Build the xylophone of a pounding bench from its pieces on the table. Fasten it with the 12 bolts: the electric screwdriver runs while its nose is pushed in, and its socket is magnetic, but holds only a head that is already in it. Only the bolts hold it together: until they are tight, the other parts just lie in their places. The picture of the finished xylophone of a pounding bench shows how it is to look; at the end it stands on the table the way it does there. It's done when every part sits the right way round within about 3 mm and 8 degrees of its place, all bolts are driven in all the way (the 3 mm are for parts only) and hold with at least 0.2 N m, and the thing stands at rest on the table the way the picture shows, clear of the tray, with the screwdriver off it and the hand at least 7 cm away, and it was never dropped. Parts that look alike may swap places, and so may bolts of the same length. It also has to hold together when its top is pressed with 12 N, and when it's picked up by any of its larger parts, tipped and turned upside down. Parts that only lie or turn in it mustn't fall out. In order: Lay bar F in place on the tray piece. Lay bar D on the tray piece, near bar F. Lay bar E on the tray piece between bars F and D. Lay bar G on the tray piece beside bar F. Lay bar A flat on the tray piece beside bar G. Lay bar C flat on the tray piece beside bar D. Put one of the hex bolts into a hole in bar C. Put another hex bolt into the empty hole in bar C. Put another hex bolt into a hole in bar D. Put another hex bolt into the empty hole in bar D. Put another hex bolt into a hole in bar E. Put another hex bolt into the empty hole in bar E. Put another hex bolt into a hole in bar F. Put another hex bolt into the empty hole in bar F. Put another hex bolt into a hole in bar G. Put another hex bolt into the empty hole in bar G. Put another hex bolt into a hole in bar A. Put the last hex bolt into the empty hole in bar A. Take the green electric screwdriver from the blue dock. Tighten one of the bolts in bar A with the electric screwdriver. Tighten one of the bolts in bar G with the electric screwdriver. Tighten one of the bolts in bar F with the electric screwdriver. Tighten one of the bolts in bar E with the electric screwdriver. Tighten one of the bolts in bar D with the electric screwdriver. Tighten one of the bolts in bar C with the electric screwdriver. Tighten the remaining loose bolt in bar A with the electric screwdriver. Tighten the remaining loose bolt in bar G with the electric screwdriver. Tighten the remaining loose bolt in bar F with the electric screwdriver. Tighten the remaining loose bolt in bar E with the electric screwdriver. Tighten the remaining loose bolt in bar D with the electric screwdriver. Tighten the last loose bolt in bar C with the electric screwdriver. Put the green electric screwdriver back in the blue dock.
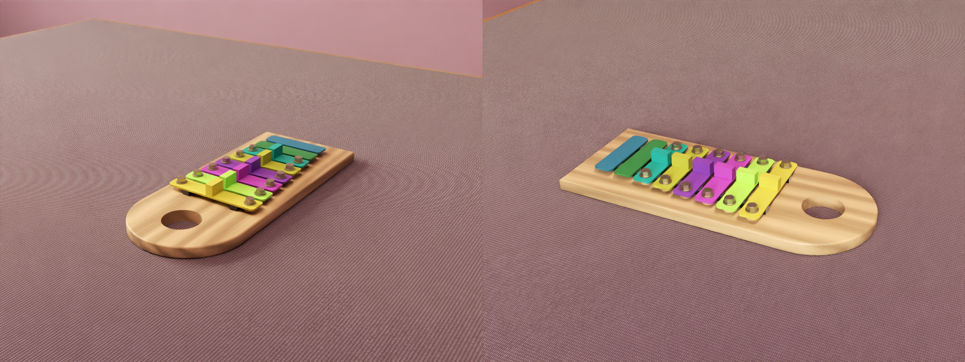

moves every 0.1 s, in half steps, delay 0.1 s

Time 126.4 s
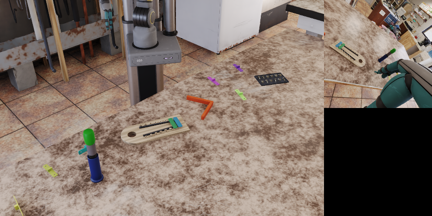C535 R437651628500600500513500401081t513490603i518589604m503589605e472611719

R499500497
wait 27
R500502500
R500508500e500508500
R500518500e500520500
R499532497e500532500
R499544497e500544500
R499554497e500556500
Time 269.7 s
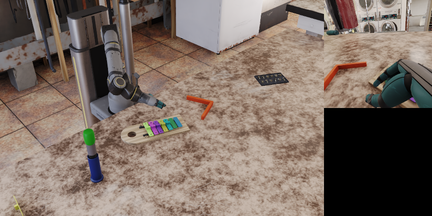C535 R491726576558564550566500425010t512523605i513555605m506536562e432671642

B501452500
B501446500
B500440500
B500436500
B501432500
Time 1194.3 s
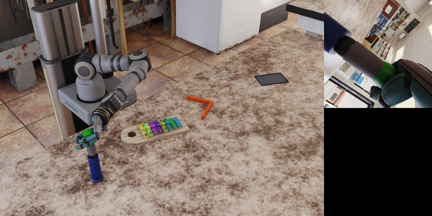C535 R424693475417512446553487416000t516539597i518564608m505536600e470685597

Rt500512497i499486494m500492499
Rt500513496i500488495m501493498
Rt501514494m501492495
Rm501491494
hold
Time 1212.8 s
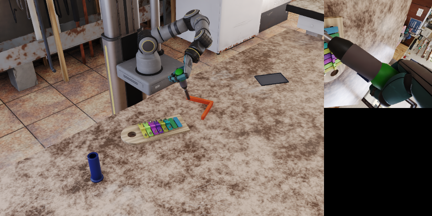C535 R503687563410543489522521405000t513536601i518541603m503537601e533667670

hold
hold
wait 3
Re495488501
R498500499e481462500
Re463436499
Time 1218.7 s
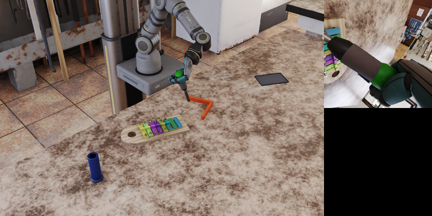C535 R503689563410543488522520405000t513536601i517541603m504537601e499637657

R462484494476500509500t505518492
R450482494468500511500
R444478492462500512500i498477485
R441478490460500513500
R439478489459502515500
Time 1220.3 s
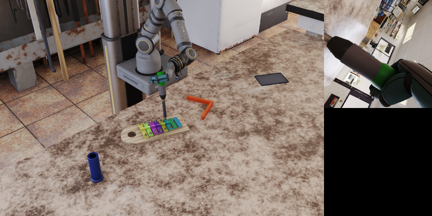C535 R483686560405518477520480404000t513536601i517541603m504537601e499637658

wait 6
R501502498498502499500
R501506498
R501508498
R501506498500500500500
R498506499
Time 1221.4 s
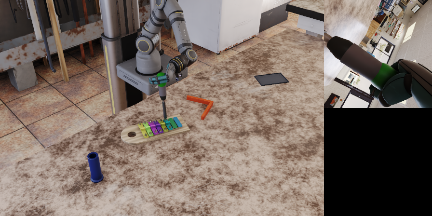C535 R483687559404518477519480404000t513536601i517541603m504537601e500638658

R498506499
R498506499
R500508500
R501510498
R501510498
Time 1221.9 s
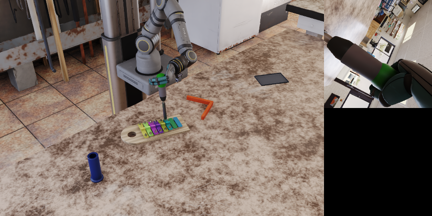C535 R483688560404518477519480404000t512536601i517541603m504537601e501638657

hold
hold
Ri498477484
hold
hold
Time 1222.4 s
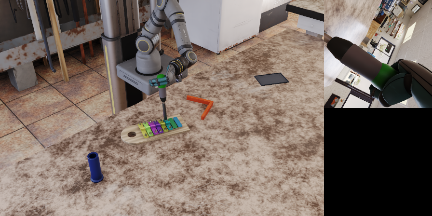C535 R483688559404518477519480404000t512536601i517540603m504537601e501638657

Ri498478485
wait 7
R502502501
R504502500501500503500
R508504498501500505500
R510506494503500507500
R511508493505500508500
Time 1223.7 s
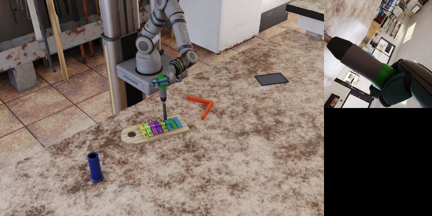C535 R484688560404517477520480404000t512536602i517540603m504537601e502639657

R514508492505500508500
R515508490506500510500
R514508492
R506506494
R501506498501500503500
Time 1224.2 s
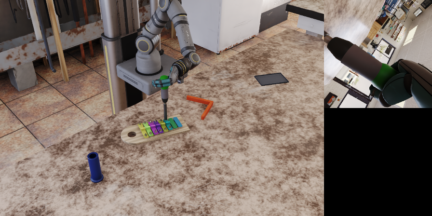C535 R487689558404514478520484403000t512536602i517540603m504537601e504640656

Rt506519492
hold
hold
hold
hold
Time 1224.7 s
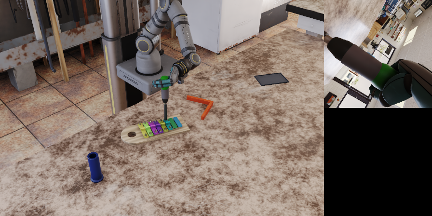C535 R487689558403513478520484403000t512535602i517540602m504537601e505640656

hold
Rt507520491i498478486
hold
hold
Rt506519491
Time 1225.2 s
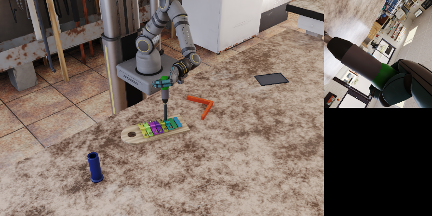C535 R487689558403513478520484403000t512536602i517540603m504537601e505640656

Ri498477485
hold
R498506499t506518492
R498510499500500500500
R498512499
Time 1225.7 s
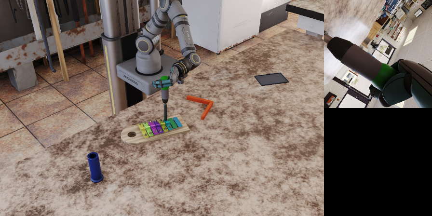C535 R487689558403513478520484403000t512536601i517540603m504537601e505640655

R500512500
hold
R501510498
R501510498
hold
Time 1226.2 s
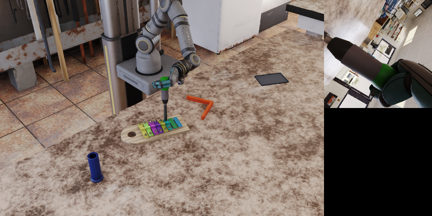C535 R487690558404514477520484404000t512536601i517540603m504537601e505641655

hold
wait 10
Rt507519492
hold
hold
R501452498
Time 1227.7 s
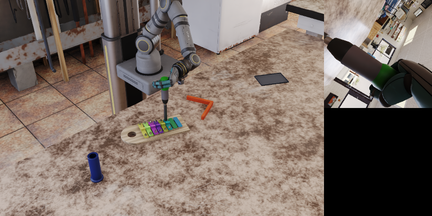C535 R487690558404515478520484403000t512536602i517540603m504537601e505641655

R502364497
R499336497
R495372501t506520491
hold
hold
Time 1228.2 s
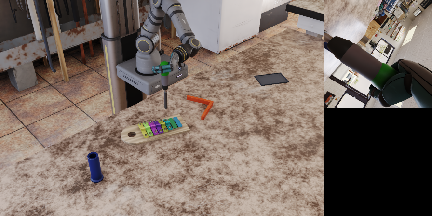C535 R487669558404514477520484403000t513535602i517540603m504536601e495635660

hold
hold
hold
R500500500500500500500
hold
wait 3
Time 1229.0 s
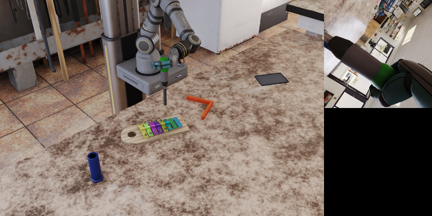C535 R487668558403512477520484403000t513535602i517540603m504536601e495635660

hold
hold
hold
hold
hold
hold
hold
hold
hold
hold
Rt505520491
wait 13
Ri498478485
hold
hold
R500504496502500501500t506520491
R502518489505500503500
R501538482508500507500
R500560472512500512500
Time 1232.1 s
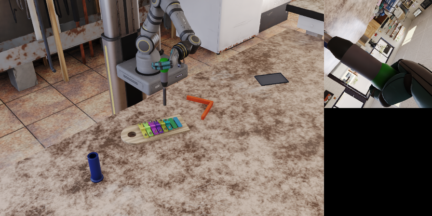C535 R487670557403511478521486403000t512535602i517540602m504536601e497636659

R500574469512500514500
R499570474512500512500
R499558483508500507500
R498538492
R497524498
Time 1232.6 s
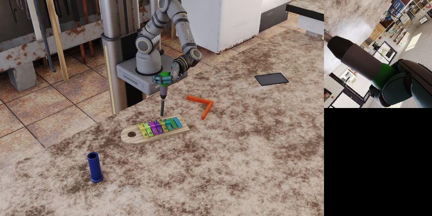C535 R487682552402505479521494402000t512535602i517540602m504536601e505641653

hold
hold
hold
Ri498479486
hold
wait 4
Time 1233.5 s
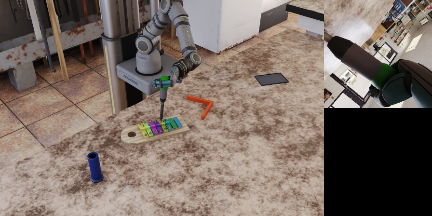C535 R487685552402505478521494402000t512535602i517540602m504536601e506642653

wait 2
R500500500
R498504499
R497506501500498500500
R497506501
R499506502
hold
R500506500
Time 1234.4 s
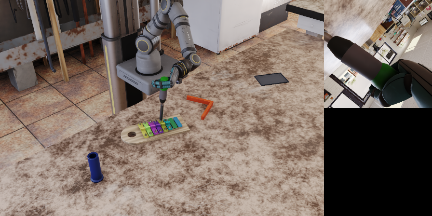C535 R486686553403504478522494403000t512535602i517540602m504536601e506642653

R500508500
R497510501
R497512501
hold
R498508499
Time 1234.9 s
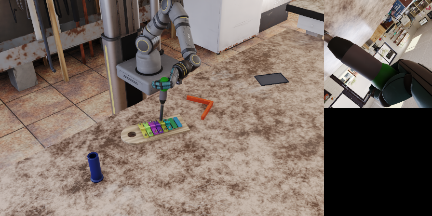C535 R486687553403505478522494403000t512535602i517540602m504536601e506642653

hold
hold
Ri498479487
hold
hold
hold
Rt507520491
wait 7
R500500500
R494498506497500498500
R485500514491500492500
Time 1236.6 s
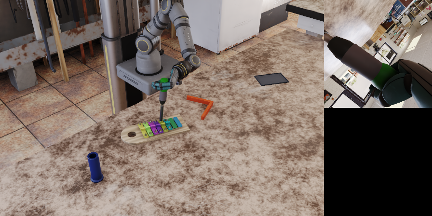C535 R486688553403505478522494403000t513535602i518540603m504536601e506642653

R481502516490500489500
R482506515492500490500
R484508511493500491500
R485510510495502492500
R485510510495500492500
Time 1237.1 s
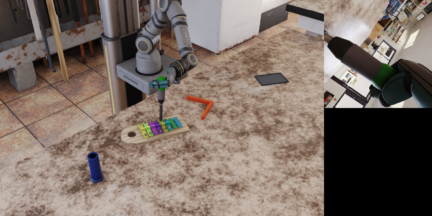C535 R483688556403510477521488403000t513535602i518540603m504536601e504640654

R485510510495500492500
R490508506i498478486
R496506500498500499500
R501506498501500503500
hold
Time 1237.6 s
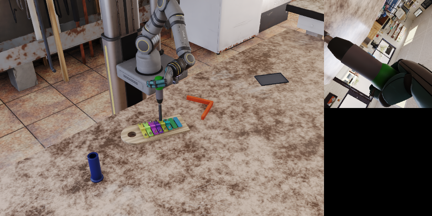C535 R481689557404514477521484404000t513535602i517540603m504536601e502639655

hold
hold
hold
hold
hold
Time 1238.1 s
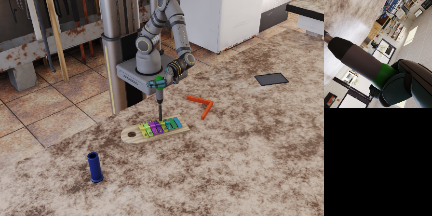C535 R481689557404514477521484403000t513535602i517540603m504536601e503639655

hold
hold
hold
hold
hold
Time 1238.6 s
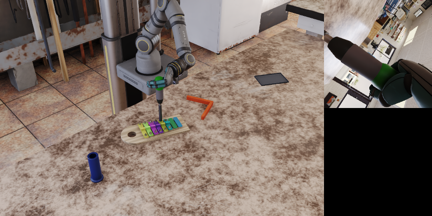C535 R481689557404513477521484403000t513535602i517540603m504536601e503639655

hold
hold
R501504498
R499508497
R498512499
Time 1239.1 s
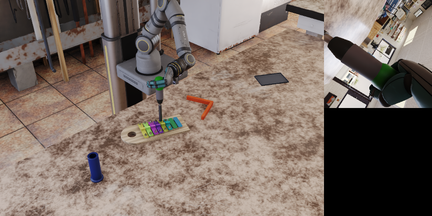C535 R481689557404513477521484403000t513535602i517540603m504536601e503639655

R500512500
R500510500
R501510498
hold
hold
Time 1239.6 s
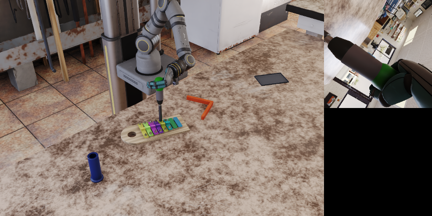C535 R481690557404514477521484403000t513535602i517540603m504536601e503640655

hold
hold
hold
hold
hold
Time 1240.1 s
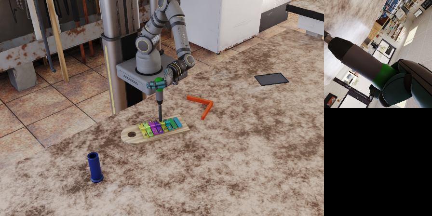C535 R481690557404514477521484403000t513535602i517540603m504536601e503640655

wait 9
R500508500
R500510500
hold
R501510498
hold
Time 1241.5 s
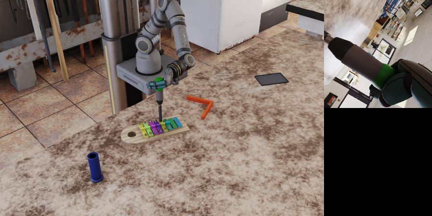C535 R481690557404514477521484403000t513535602i517540603m504536601e503640655

hold
hold
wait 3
R501476498
R502390497
R501334498
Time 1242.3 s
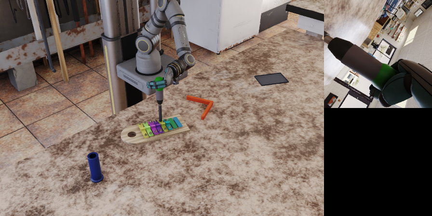C535 R481689557404514477521485403000t513535602i517540603m504536601e503639655

R497354501
hold
hold
hold
R500496500
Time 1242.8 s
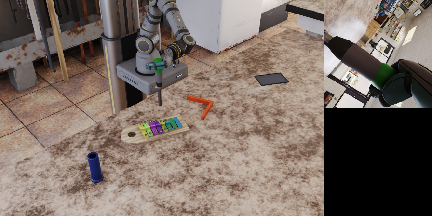C535 R481668557404513477521485403000t513535602i517540603m504536601e492634660

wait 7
Rt506521490
hold
R498502499
R495512504496500500500t506520491
R491530511493500500500
R484552519487500502500
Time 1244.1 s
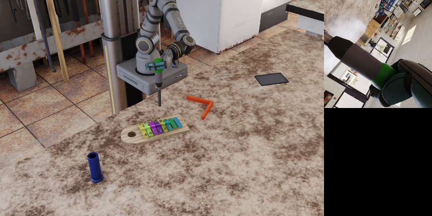C535 R481670558403512477521483404000t513535602i517540603m504536601e492634660

R480572525486500503500
R479574523486500503500
R485564517490500501500
R490546508
R496530502
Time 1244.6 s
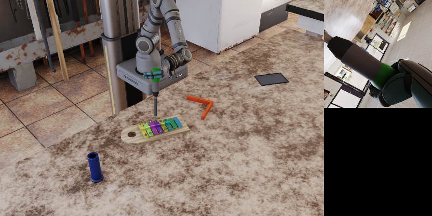C535 R477683562403508476521475406000t513535602i517540603m504536601e498636658

R498516499
hold
hold
hold
hold
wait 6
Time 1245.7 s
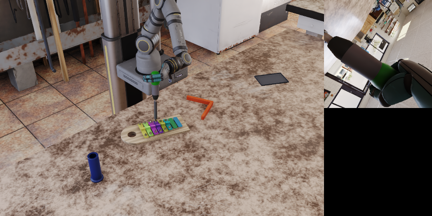C535 R477685562403508476521475406000t513535602i517540603m504536601e499637658

R501502498
R499506497
R499506497
R499506497
R500506500
R500506500
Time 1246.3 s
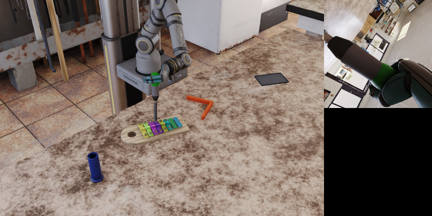C535 R477686561403508476521475406000t513535602i517540603m504536601e500637657

R500506500
R499508497
R499510497500500500500
R499510497
hold
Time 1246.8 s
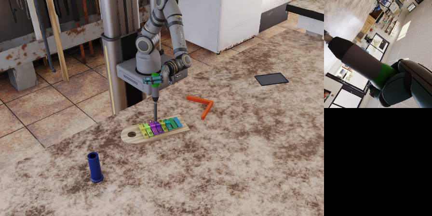C535 R477687561403508476521475406000t513536602i517540603m504536601e501638657

hold
hold
hold
hold
hold
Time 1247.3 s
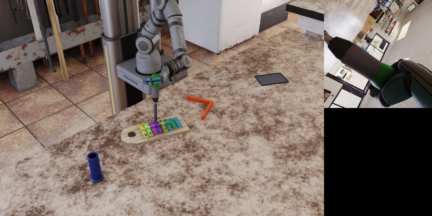C535 R477688561403508476521475406000t513535602i517540603m504536601e501638656

hold
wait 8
R499500497
R498500492504500500500
R495502481511500497500
R494506475514500497500
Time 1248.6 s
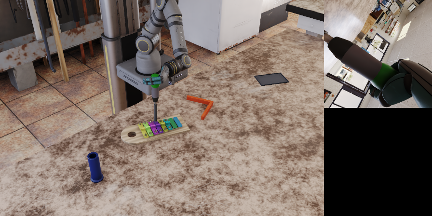C535 R477688561403509476521476405000t513535602i517540603m504536601e501638656

R494510475514500497500
R494510478511500497500
R496510479511500497500
R497508482510500499500
R497508489
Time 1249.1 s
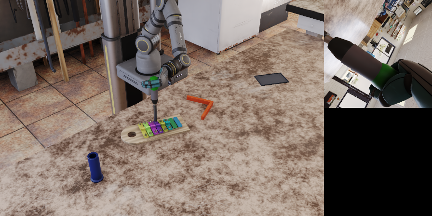C535 R476689556404514478520483403000t513536602i517540603m504536601e501639655

hold
hold
R500506500499500502500
hold
hold
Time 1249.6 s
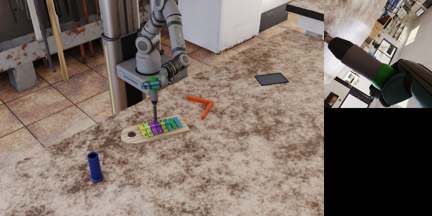C535 R475689556404515478520485403000t513536602i517540603m504536601e501639654

R501504498
hold
hold
hold
hold
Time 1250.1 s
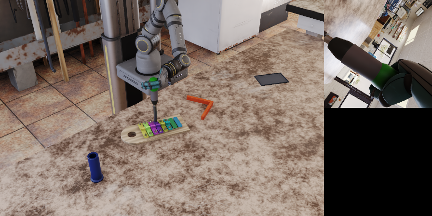C535 R476689556404515478520485403000t513536602i517540603m504536601e501639654

hold
hold
hold
hold
R501506498
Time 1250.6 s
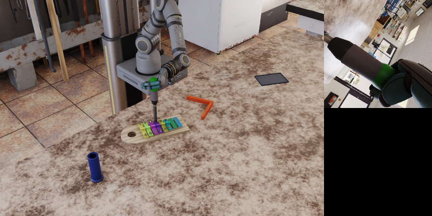C535 R476689556404514478520485403000t513536602i517540603m504536601e501639654

R501510498
R501512498
hold
R500510500
R500510500
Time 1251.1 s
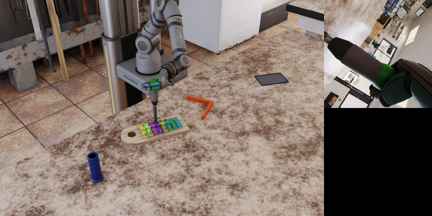C535 R476690555404515478520484403000t512536602i517540603m504536601e501639654

hold
hold
R499508497
hold
hold
